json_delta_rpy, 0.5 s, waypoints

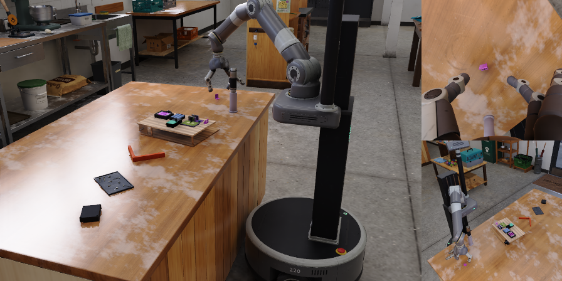R 569 -383 72, -6 -3 -100, -83 -55 7, 82, tips 0 -61 176, 30 125 157, 0 44 178, -30 124 157. Base. Camera -168 1866 751, 31 -87 -39, -94 -33 -2

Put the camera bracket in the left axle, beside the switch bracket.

{"arm": {"position": {"x": 23.4, "y": -0.3, "z": -2.0}, "rotation": {"roll": 2.1, "pitch": -3.4, "yaw": 15.4}, "grip": 0.32, "thumb": {"thumb_x": 0.0, "thumb_y": 19.7, "thumb_z": 0.0}, "index": {"index_x": 0.0, "index_y": 0.1, "index_z": 0.2}, "middle": {"middle_x": 0.0, "middle_y": -14.5, "middle_z": 0.1}, "ring": {"ring_x": 0.0, "ring_y": 1.3, "ring_z": -1.4}}}
